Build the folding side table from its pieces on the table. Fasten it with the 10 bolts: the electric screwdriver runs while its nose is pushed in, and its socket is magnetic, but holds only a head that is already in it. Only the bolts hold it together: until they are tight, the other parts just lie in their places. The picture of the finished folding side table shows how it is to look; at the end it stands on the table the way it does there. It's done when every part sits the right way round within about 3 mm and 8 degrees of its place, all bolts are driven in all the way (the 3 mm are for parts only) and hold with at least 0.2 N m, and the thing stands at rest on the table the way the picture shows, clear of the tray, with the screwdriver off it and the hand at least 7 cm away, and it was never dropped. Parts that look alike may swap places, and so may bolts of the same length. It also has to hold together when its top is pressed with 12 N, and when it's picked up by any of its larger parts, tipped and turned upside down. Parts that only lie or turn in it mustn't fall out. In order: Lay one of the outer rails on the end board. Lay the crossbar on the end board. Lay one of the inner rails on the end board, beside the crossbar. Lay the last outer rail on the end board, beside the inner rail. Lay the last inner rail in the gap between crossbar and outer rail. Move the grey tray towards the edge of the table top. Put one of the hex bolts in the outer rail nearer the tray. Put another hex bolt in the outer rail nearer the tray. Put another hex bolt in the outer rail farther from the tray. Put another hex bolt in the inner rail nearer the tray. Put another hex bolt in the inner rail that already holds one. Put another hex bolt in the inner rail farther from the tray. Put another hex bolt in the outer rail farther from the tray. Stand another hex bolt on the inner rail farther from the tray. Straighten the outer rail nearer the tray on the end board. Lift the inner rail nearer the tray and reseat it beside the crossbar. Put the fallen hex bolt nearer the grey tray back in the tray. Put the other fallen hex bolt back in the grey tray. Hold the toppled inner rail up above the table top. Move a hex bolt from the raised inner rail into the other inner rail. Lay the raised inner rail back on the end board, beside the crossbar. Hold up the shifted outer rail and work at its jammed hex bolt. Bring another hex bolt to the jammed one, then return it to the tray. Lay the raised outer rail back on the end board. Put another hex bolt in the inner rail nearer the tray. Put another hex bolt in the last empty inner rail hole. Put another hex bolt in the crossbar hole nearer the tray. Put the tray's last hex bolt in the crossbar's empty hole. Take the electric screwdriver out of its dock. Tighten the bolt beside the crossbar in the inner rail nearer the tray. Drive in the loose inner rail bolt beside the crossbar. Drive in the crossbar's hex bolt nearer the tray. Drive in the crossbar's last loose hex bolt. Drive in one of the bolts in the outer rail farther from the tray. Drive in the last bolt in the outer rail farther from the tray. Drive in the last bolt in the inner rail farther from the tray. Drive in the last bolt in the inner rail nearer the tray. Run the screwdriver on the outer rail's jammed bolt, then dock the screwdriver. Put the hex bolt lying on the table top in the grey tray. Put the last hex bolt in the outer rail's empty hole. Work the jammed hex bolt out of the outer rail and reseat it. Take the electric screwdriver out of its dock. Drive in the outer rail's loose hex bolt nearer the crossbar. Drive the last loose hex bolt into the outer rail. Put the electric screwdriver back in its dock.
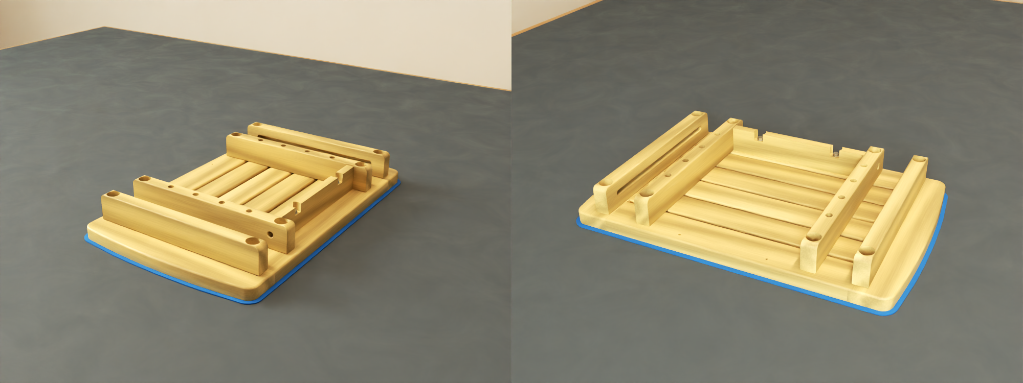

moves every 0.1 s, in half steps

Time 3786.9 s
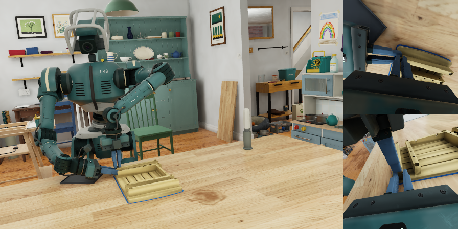C509 R437604555588534533534502406013e348572598 L437599556500600500591500542006e491508593

hold
hold
hold
hold
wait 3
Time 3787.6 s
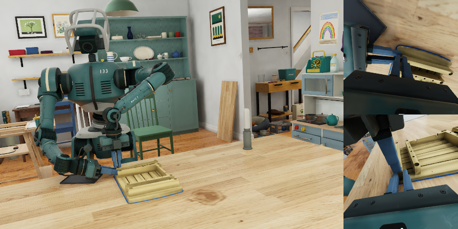C509 R437604555588534533534502406013e348572598 L437598556500600500591500542006e491508593

hold
hold
hold
hold
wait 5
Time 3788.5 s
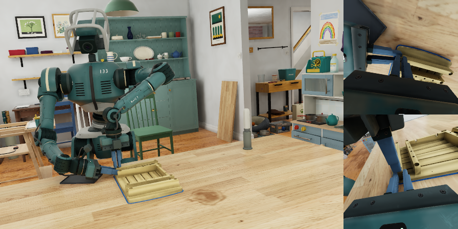C509 R437604555588534533534502406013e348572598 L437598556500600500591500542006e491508593

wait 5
R496516502
hold
R497516500 L501496498
L501494498
hold
